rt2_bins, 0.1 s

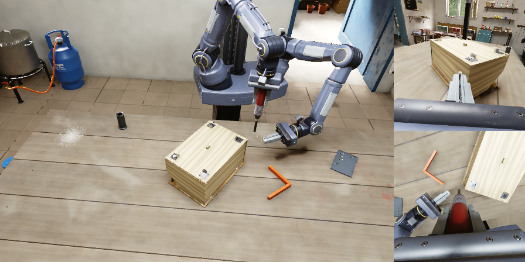R 471 -72 378, -1 0 -100, -42 -91 0, 32. L 469 -9 157, 8 -98 -16, -100 -9 0, 2. Base. Camera 1309 -475 1033, -73 14 -67, 18 98 1

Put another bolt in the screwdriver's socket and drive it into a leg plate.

0 127 140 126 128 128 128 205 128 128 128 128 128 128 255 128 128 128
